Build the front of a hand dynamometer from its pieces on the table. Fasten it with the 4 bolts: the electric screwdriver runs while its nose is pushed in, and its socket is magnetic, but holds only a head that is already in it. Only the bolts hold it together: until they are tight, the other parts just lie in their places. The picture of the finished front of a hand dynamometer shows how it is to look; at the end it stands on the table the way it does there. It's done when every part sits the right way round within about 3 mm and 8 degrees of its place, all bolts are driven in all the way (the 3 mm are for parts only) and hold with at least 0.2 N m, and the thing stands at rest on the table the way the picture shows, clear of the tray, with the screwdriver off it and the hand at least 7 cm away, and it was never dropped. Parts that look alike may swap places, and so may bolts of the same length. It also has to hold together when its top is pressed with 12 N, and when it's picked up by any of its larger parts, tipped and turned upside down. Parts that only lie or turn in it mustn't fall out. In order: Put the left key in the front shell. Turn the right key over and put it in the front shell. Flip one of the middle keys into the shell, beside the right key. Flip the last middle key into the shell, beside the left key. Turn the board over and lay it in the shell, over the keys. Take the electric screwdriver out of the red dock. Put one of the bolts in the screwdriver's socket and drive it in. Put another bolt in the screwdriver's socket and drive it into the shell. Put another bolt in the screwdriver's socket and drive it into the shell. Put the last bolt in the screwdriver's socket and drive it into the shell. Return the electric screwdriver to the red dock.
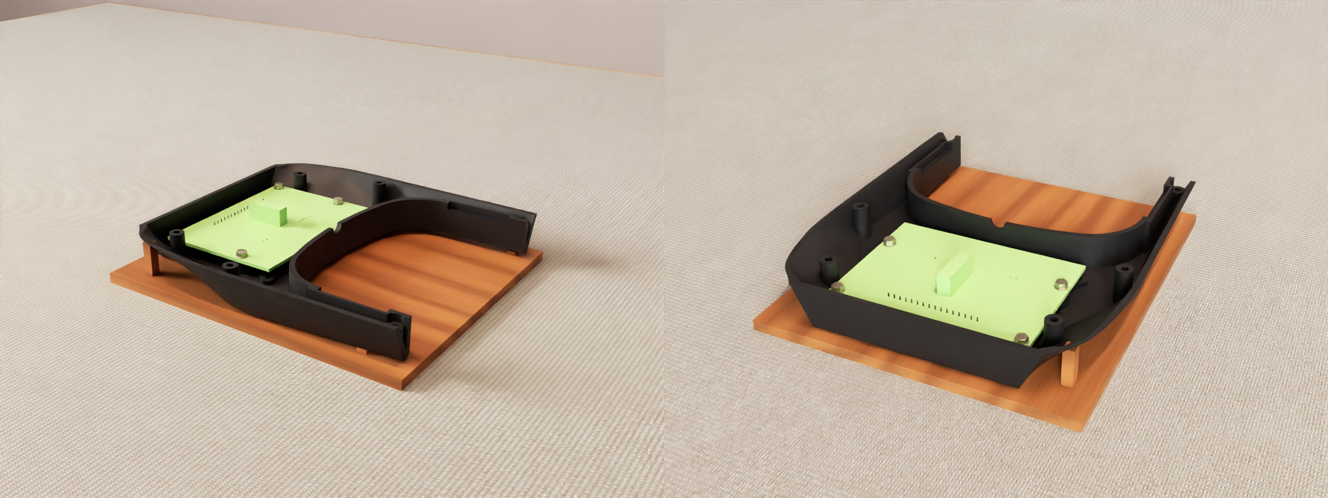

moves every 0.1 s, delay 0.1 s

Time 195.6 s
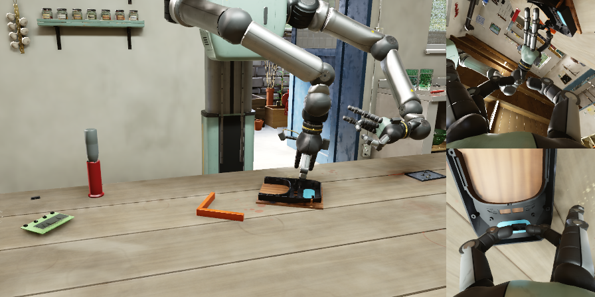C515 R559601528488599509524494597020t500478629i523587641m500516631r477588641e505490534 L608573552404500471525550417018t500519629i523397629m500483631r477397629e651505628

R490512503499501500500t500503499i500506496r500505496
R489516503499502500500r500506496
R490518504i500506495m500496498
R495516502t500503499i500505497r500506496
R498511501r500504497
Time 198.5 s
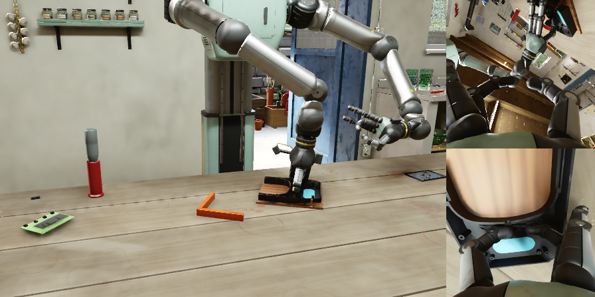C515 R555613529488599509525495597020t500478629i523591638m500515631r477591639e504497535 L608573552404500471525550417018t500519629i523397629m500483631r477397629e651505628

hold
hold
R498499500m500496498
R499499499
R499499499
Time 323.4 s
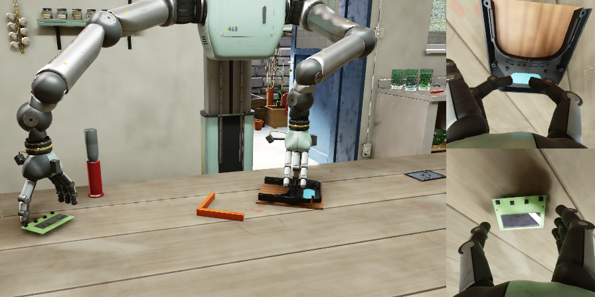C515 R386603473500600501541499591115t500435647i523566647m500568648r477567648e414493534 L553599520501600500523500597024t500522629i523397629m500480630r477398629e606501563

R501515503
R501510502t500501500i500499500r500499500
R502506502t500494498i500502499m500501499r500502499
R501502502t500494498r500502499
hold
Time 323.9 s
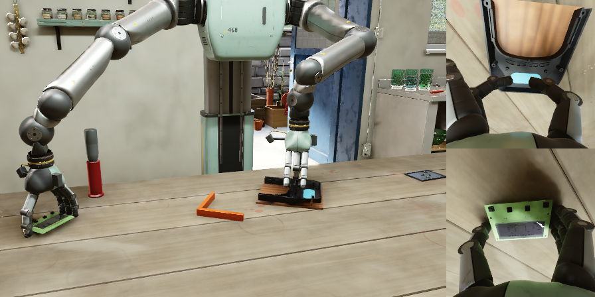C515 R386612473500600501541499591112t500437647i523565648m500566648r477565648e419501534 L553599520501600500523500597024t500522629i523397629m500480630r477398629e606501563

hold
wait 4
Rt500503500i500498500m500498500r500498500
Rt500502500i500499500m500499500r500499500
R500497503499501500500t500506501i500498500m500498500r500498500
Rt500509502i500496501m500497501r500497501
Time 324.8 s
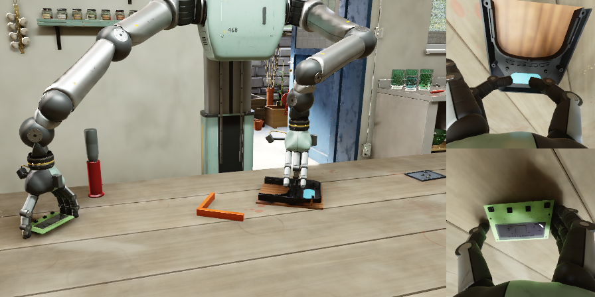C515 R386612473500600501541499591114t500434645i523566647m500565647r477566647e419502534 L553599520501600500523500597024t500522629i523397629m500480630r477398629e606501563

Rt500509502m500496501r500496501
Rt500507501i500496501
Rt500505500m500497500r500497500
Rt500504500i500498500m500498500r500498500
Ri500498500m500498500r500498500
Rt500504500i500497500m500497500r500497500
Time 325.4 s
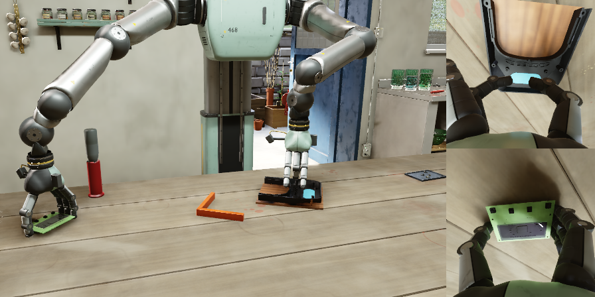C515 R386612473500600500542500591101t500442647i523561648m500561648r477561648e418501534 L553599520501600500523500597024t500522629i523397629m500480630r477398629e606501563

hold
Rt500505500i500497500m500496500r500497500
Rt500506500r500497500
Ri500497500
Rt500507500m500496500r500496500
Ri500496500
hold
Rt500507500m500495500
Rt500508501r500496501
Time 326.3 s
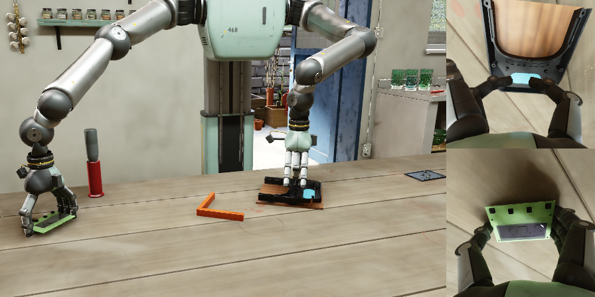C515 R386612473500600500541500591100t500442646i523559647m500560647r477560647e418501534 L553599520501600500523500597024t500522629i523397629m500480630r477398629e606501563

Rm500496501
hold
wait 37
Rt500509501i500496501m500495501 Lm500499500
R502497503t500510501i500495501m500494501r500495501 L501498502499503501500t500504500m500496500
R502495503t500511501 L502497503499507503500
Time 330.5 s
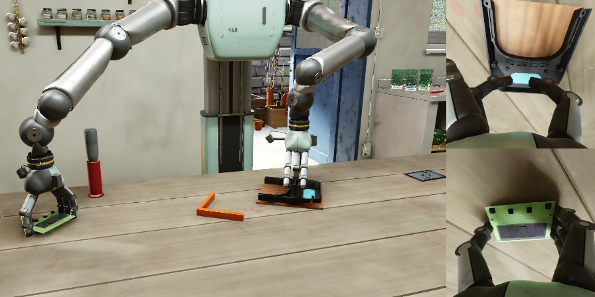C515 R386612473500600500541500591099t500443646i523559647m500560647r477560647e418501534 L553599520501600500523500597024t500522629i523397629m500480630r477398629e606501563

R501488503 L503497504498512505500
R502480503 L504496504497517506500m500498500
R502470503 L505495506496521507500e519493508
R503464503 L504495506496522507500
R507465505501503498500 L505495506495523507500
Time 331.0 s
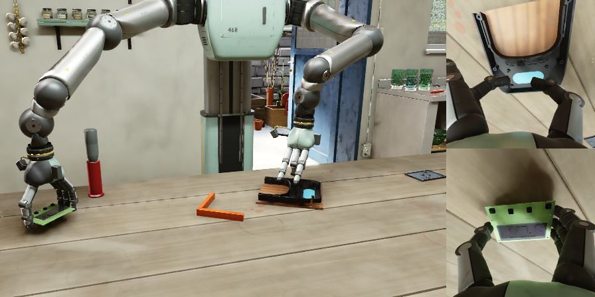C515 R386605473500600500541500591099t500443646i523559647m500559647r477560647e411492535 L554598522492600497547507588032t500526629i523397629m500476631r477398629e614499567

R514472508502506496500 L504495506494523508500
R521481510503510494500 L505495505493522508500
R527489512504513493500 L505495505493522507500
R529493513504514492500 L505495505492522506500
R530494513504514491500 L504495505491522507500e516494511
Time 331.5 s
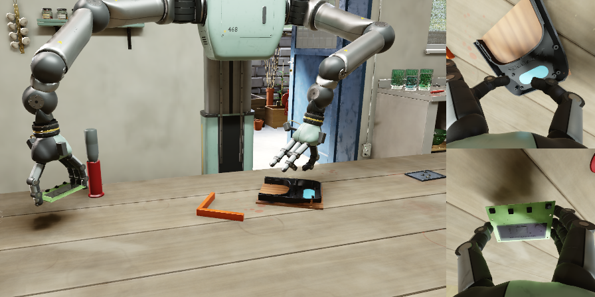C515 R395593477508600503553493584099t500443646i523559647m500559647r477560647e403482539 L556595524476597492577523560033t500526629i523397629m500475631r477398629e625497574

R531495513505514491500 L504495505490522507500
R530495513506514491500 L505495505490522506500
R532495513506514491500 L505495505489522506500
R531495513506514492500 L505495505489521506500
R531495513507514492500 L505495506488521505500
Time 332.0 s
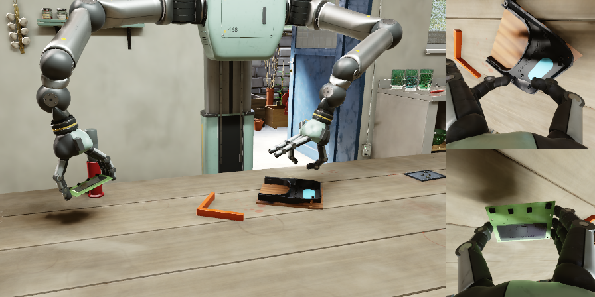C515 R409591482524597508570478568099t500443646i523559647m500559647r477560647e398482543 L557593526463592488589539523033t500526629i523397629m500475631r477398629e634494582

R531495513508514492500 L504495505487521505500
R531495513508514492500 L504496505487520505500
R531495513508513492500 L505496505486520505500
R532495513508513492500 L505496505485519505500e509496512
R532495513509513492500 L504495505485519505500
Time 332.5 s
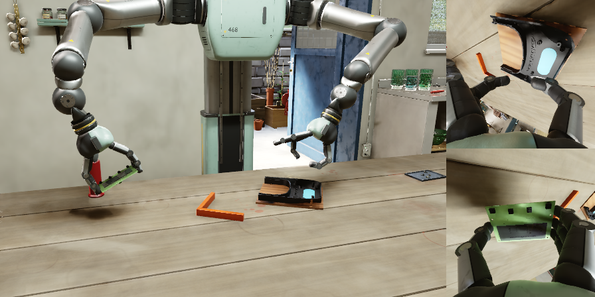C515 R428588490541590513581457541099t500443646i523559647m500559647r477560647e396484546 L559590528448584484584547473033t500526629i523397629m500475631r477398629e641493589

R531496513510512493500 L505495506484519505500
R531497513510512493500 L504496505484518505500
R532496513510512493500 L504496505483517504500
R530495513510512493500 L505495505483517504500
R530495513511511493500 L505495506482517504500
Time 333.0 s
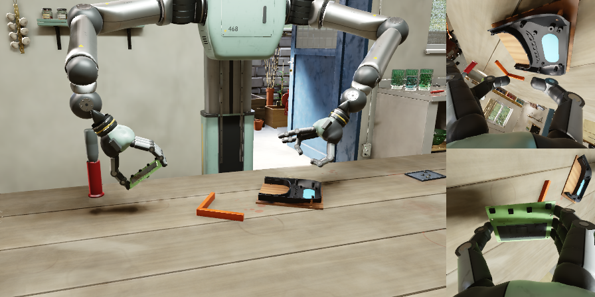C515 R444587495554582517581443515099t500443646i523559647m500559647r477560647e394486548 L561588530437575481567540437033t500526629i523397629m500475631r477398629e645492596

R531496513511511493500 L505496505481516504500
R532496513512511493500 L504496505481515504500
R530495513512510493500r500495500e501506500 L504495505481514503500
R530496513512510494500 L504496505480514503500
R531496512513510494500 L504496505480514503500e502500504
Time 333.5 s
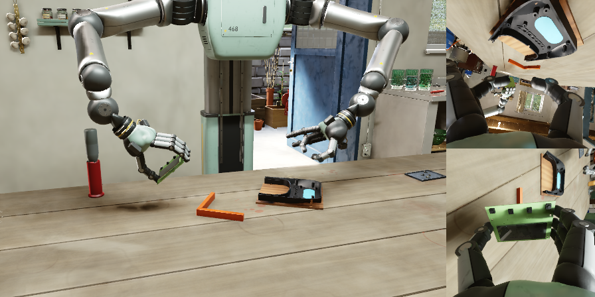C515 R460585502568571520574434485099t500443646i523559647m500559647r477560647e394490550 L563586532426564478541517411033t500526629i523397629m500475631r477398629e648492602

R531496513513509493500 L504495505480513503500
R531496513513509493500 L504495505479513503500
R530496514514509494500 L504496505478512503500
R530496513514508494500 L503496505478511503500
R531496513514507494500 L504496505478510503500
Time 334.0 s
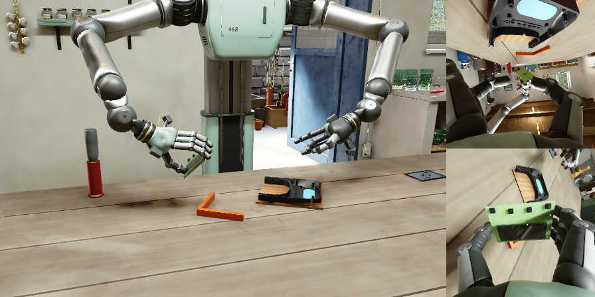C515 R479583509580556524559434453099t500443646i523559647m500559647r477559646e395496551 L565583534417549476515478404033t500526629i523397629m500475631r477398629e649493605

R531496512515507494500 L504496505478510503500
R531496512515507494500 L504496505477510502500
R531496513515507495500r500495501 L504495505477509502500
R531496513515506495500 L503495505477508502500
R531496513515505494500 L503496505477507503500
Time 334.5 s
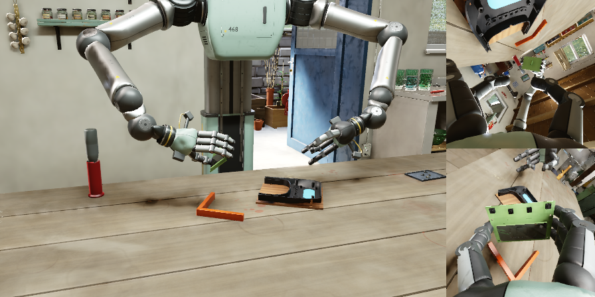C515 R496581516588540526546446429099t500443646i523559647m500559647r477559646e398504552 L566581536410535474500440420033t500526629i523397629m500475631r477398629e650495607

R531497512515505494500 L503496505477506503500
R531497513516505495500e512518500 L503496505476506502500
R530496513516504495500 L503496505476505502500
R530496513516503494500 L503496505475504502500
R531496513516503494500 L504496505475503502500
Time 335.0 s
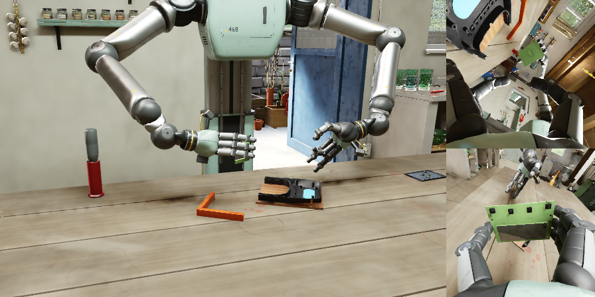C515 R513579522593523528534466413099t500443646i523559647m500559647r477560647e404514553 L568578538406520473495412454033t500526629i523397629m500475631r477398629e649499609

R531496513516503495500 L503495505476503502500
R531497512516502495500 L499496504479502502500
R530497512515501495500 L494497501483501502500
R530497512513501496500 L486498498489501501500e492509491
R530497512510501497500 L479499496494500501500
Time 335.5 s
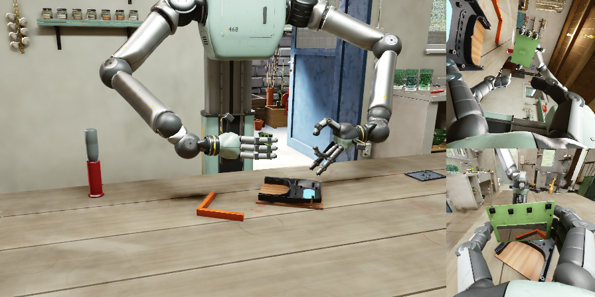C515 R528577528596507528529489405099t500443646i523559647m500559647r477560647e413526555 L569577540404507472496401491033t500526629i523397629m500475631r477398629e647505610

R528498510506501498500 L475499494497500500500
R525499509 L475500494
R519499507 L480500495
R514498505 L486500497
R507499503 L492499499
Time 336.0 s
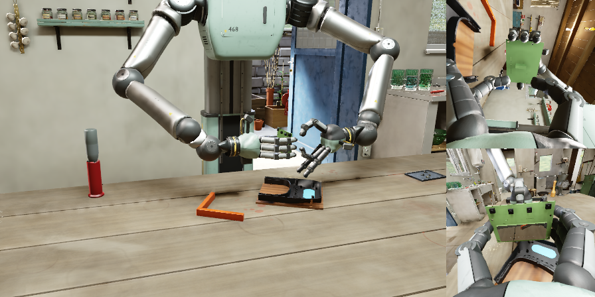C515 R544576533596500528528500404099t500443646i523559647m500559647r477560647e422533557 L557576537404503472497400499033t500526629i523397629m500475631r477398629e643508604

hold
Rr500494501
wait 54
Rm500495500
hold
hold
hold
hold
hold
hold
Ri500495500
hold
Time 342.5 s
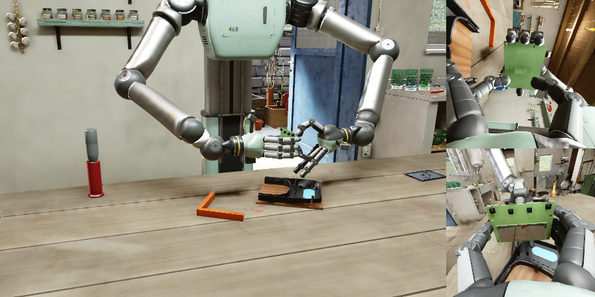C515 R546576534596500528528500404099t500443646i523559647m500559646r477559647e423533557 L555576536404504472496400499033t500526629i523397629m500475631r477398629e642508603

hold
hold
hold
Rr500494501
hold
Rm500495501
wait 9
L498499501t500498500m500502500
L496500500t500497499i500501500m500503499r500501501
L493500499500501501500t500495499i500503503m500506498r500504503
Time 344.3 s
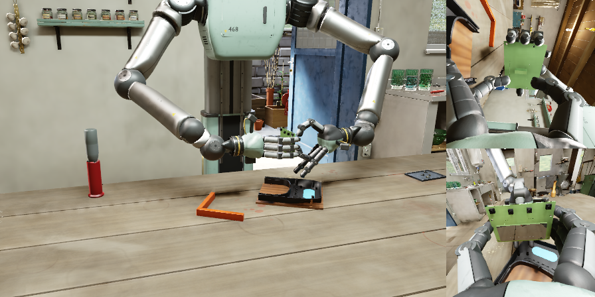C515 R546576534596500528528500404099t500443646i523559646m500559646r477559647e423533557 L555576536404504472496400499033t500526629i523397629m500475631r477398629e642508603

L490500498t500495498i500507506m500507497r500506505
L488500498499501500500t500501501i500497497m500499501r500499499
L489500498499501500500t500502501i500496496r500497498
L491500499i500495496m500496502r500496497
L493500500
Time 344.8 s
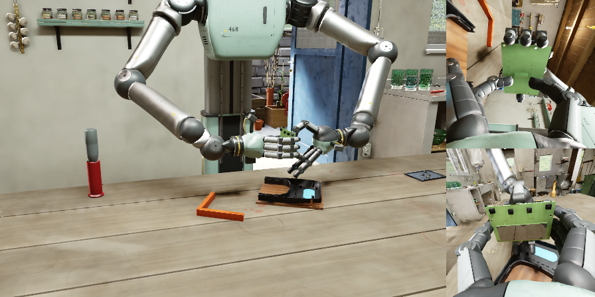C515 R546576534596500527527500404099t500443646i523559646m500559646r477559647e423533557 L550577535404503474497400500024t500522628i523401632m500480629r477400631e640510601

L494499500
L495499500
L497499500
hold
hold
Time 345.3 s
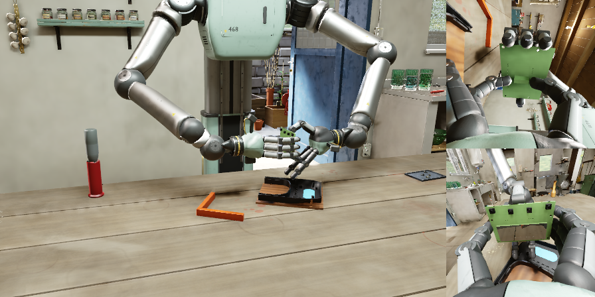C515 R546576534596500528528500404099t500443646i523559646m500559646r477559647e423533557 L547577534403502474498400500029t500524629i523397629m500478630r477397629e639511600

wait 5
Lt500497500m500503500
Lt500496499i500502501m500503499r500502501
Lt500496499i500505504m500504499r500506505
Lt500497499i500506505m500503499r500506505
Li500506505r500506505
L499500501t500498499i500506505m500502499r500506505
Lt500497499i500506505r500507505
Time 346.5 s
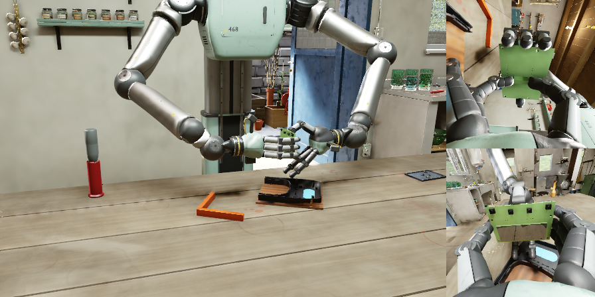C515 R546576534596500528528500404099t500443646i523559646m500559646r477559647e423533557 L547577534403502474497400500021t500521628i523403634m500481630r477403634e639511600

Li500506504r500506504
Li500503502m500502500
Li500501500r500503502
Li500502501r500503502
hold
Li500504502
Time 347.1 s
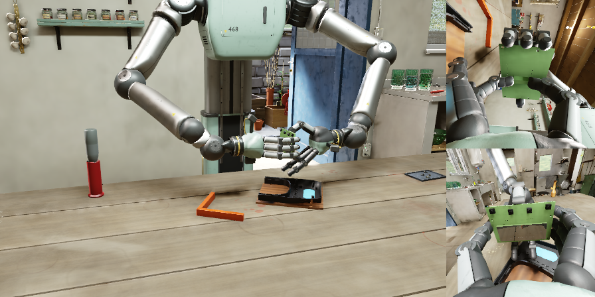C515 R546576534596500528528500404099t500443646i523559646m500559647r477559647e423533557 L547577534403502474497400500020t500520628i523410639m500482630r477412640e639511600

Ri500495501
Lm500502499
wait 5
Rt500506501i500497501m500497501r500496501
Rt500501500i500499500m500499500r500499500
Rt500499500i500501500m500501500r500501500
hold
Rt500499500i500501500m500501500r500501500
Rt500499500i500501500m500502500r500502500 Lt500497499
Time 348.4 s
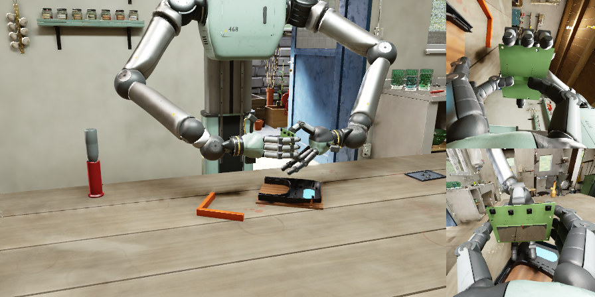C515 R546576534596500528528500404102t500441646i523560647m500560647r477560647e423533557 L547577534403503474497400500020t500520628i523414641m500482630r477413641e639511600

Rt500496500i500504500m500504500r500504500 Lm500503499
Rt500496500r500503500 Lt500497500
hold
Rt500497500
Lt500498499
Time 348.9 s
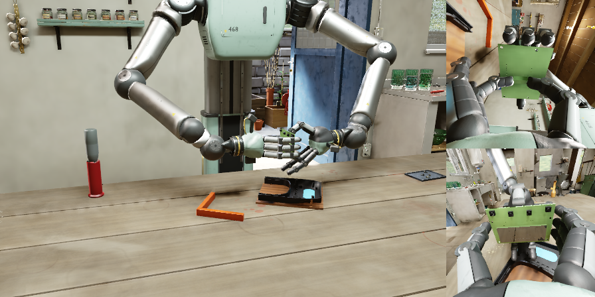C515 R546576534596500528528500404109t500437646i523564647m500564647r477563647e423533557 L547577534403502474497400500019t500519629i523414641m500482630r477413641e639511600

hold
Rt500497499i500502500m500502500r500502500
Rt500495499i500504500m500504500r500505500
Ri500504500r500504500
hold
Rt500498500
hold
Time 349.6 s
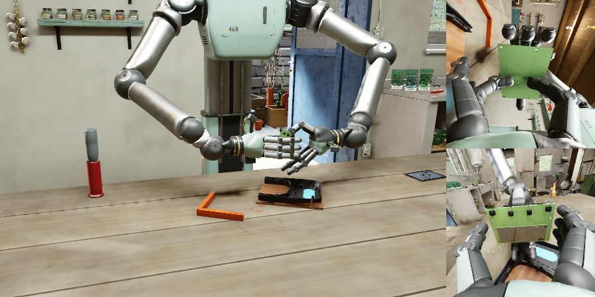C515 R546576534596500528528500404119t500431645i523568647m500568647r477568647e423533557 L547577534403502474497400500019t500519629i523414641m500482630r477413641e639511600

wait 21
R498499500 L501499501
R492499499 L504499502
R484499497 L508499503
R471499493 L512499503499500498500
R460499489e480485497 L513500503499500495500
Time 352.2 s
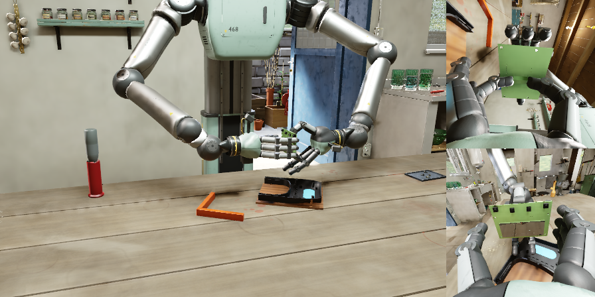C515 R543576533596500527527500404120t500430645i523568647m500568647r477568647e421532557 L549577535404503474497400500019t500519629i523414641m500482630r477413641e639511601

R452499487 L510502501500500491500
R448498486 L507504498500501488500
R447497486 L504504496499501486500
R448497485 L503505497499501484500e506478493
R451496486 L502505497499501484500e506481496
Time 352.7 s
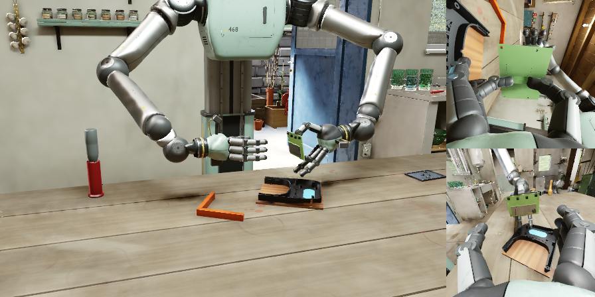C515 R517575526596500527527500404120t500430645i523568647m500568647r477568647e408523557 L554579534405519474480402501019t500519629i523414641m500482630r477413641e643501599

R452495487 L503504497500501484500e504483496
R454494488 L503505496500502484500
R459494489 L502505496499502484500
R470496492 L501506496500502484500e498486490
R480497495 L502505496500503484500
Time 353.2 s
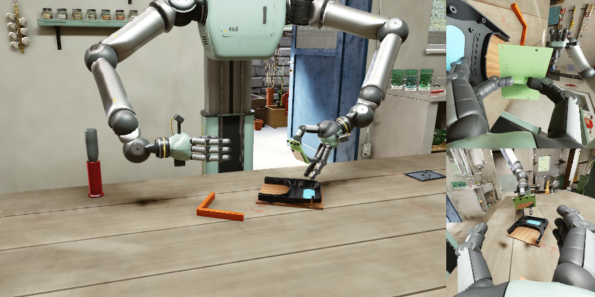C515 R492573518596500527527500404120t500430645i523568647m500568647r477568647e401513556 L556583532414546476453412503019t500519629i523414641m500482630r477413641e645492596

R491498499 L503505496500503484500e496488488
L503505497500503484500
R500499502 L502505497501503485500
L502505496501503485500
R500499501 L502506496501503484500
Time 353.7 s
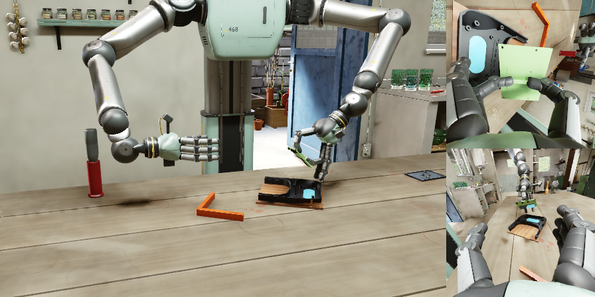C515 R487573516596500527527500404120t500430645i523568647m500568647r477568647e400511555 L557587529430569480429429505019t500519629i523414641m500482630r477413641e643485589

L502506496501503484500e487491481
L502505496501504484500e486496482
L502505497501504485500
L501505497501504485500
L502506496502504485500
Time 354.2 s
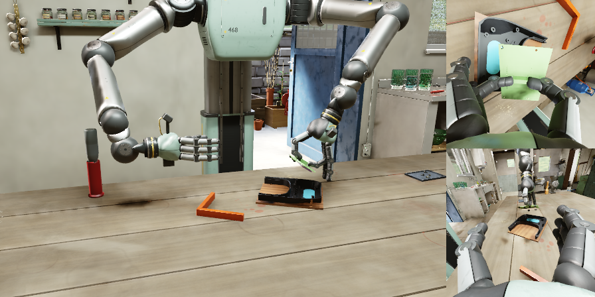C515 R487573516596500527527500404120t500430645i523568647m500568647r477568647e400511555 L559591527449585485414450509019t500519629i523414641m500482630r477413641e636480579

L502506495502504485500
L502506497502504485500e474498478
L502506497502504484500e473503480
L502507497503505485500
L502507496503505485500
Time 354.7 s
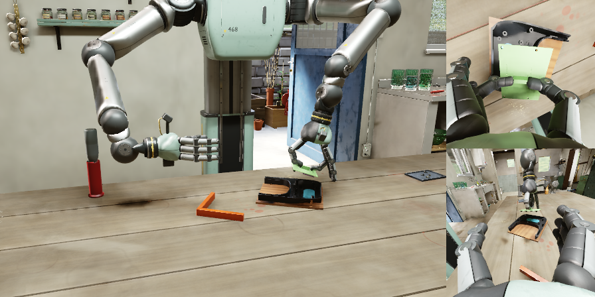C515 R487572516596500527527500404120t500430645i523568647m500568647r477568647e400511555 L560595524477597492404478515019t500519629i523414641m500482630r477413641e623478568

L502506497503504485500
L501507497503503487500
L501509497502503490500e475511489
L502513500501502494500
L502514501501501497500e490517498
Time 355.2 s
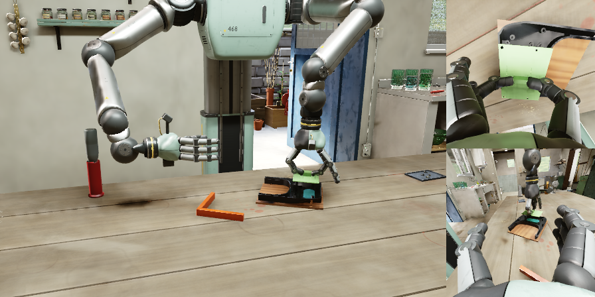C515 R486573516596500527527500404120t500430645i523568647m500568647r477568647e400511555 L561600522500600499402501522019t500519629i523414641m500482630r477413641e607480558

L501510500
L500507502
L500503501
hold
hold
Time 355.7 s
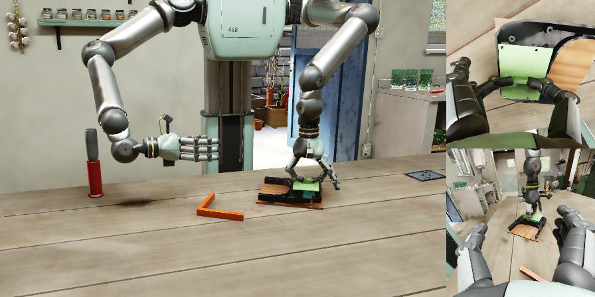C515 R487573516596500527527500404120t500430645i523568647m500568647r477568647e400511555 L562605522503600500403503523019t500519629i523414641m500482630r477413641e604485558

hold
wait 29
L501500502
L501502502499500501500
L500503502498500502500
L500505502498500503500
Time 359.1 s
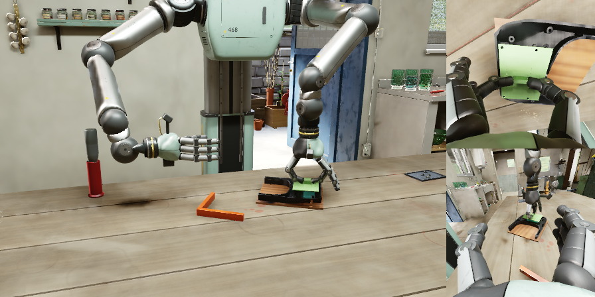C515 R487573516596500527527500404120t500430645i523568647m500568647r477568647e400511555 L562606522502600499403503523019t500519629i523414641m500482630r477413641e605485558

L500507503498500503500
L500508502
L500507501
L500506501
L500504501
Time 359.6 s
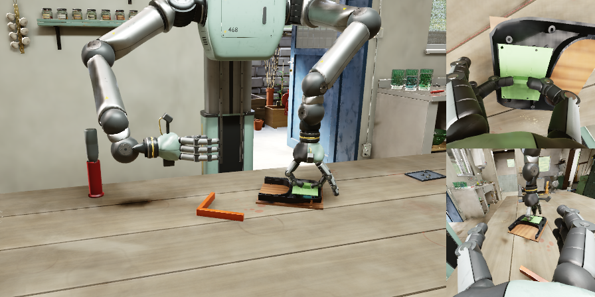C515 R487573516596500527527500404120t500430645i523568647m500568647r477568647e400511555 L561610522499600497403500523019t500519629i523414641m500482630r477413641e606488559

L501502501
hold
hold
Lm500503499
hold
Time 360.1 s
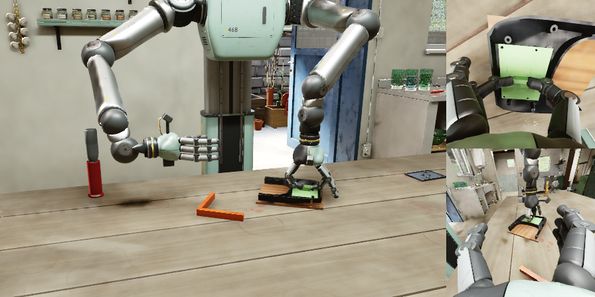C515 R487573516596500527527500404120t500430645i523568647m500568647r477568647e400511555 L561611522499600497403500523019t500519629i523414641m500482630r477413641e606489560

hold
hold
hold
hold
hold
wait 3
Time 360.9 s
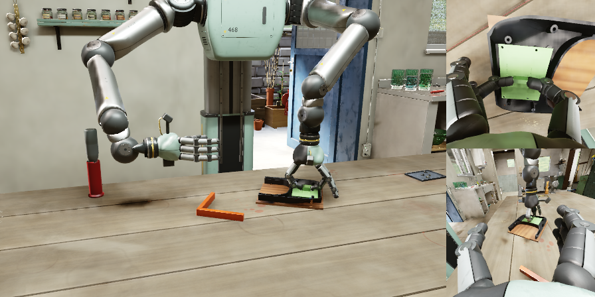C515 R487573516596500527527500404120t500430645i523568647m500568647r477568647e400511555 L561611522499600497403500523019t500519629i523414641m500482630r477413641e606489560

hold
hold
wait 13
Lm500502499
Lt500499500m500501500
Lt500501500m500499500
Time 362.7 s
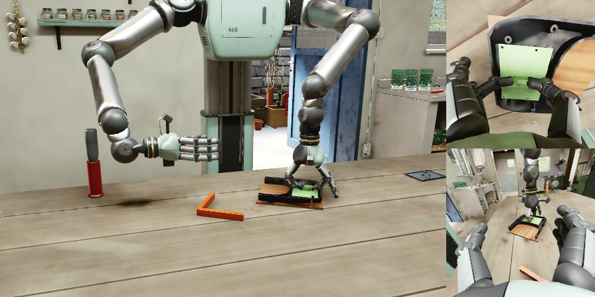C515 R487573516596500527527500404120t500430645i523568647m500568647r477568647e400511555 L561611522499600497403500523020t500519629i523414641m500482630r477413641e606489560

hold
Lt500501500m500499500
Lt500502500m500499500
Lm500498500
hold
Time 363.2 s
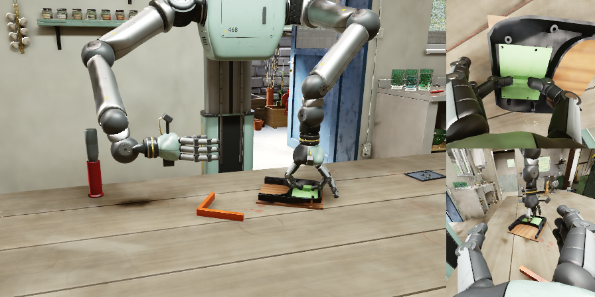C515 R487573516596500527527500404120t500430645i523568647m500568647r477568647e400511555 L561611522499600497403500523022t500520629i523414641m500480630r477413641e606489560

hold
L500498501
L500497501
L501496501t500501500i500494496m500501500r500494496
L501495501t500502500i500490494m500499500r500490493
L500490501t500503500i500489493r500488491
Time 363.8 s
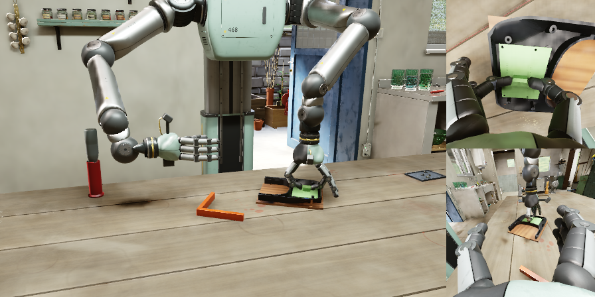C515 R487573516596500527527500404120t500430645i523568647m500568647r477568647e400511555 L561610522499600497403500523025t500521629i523413640m500479630r477412640e606488560

L500484501t500502500i500491493r500490492
L501478501t500505500i500493494m500496500
L501475501r500496497
L500483502i500496497
Lr500499499
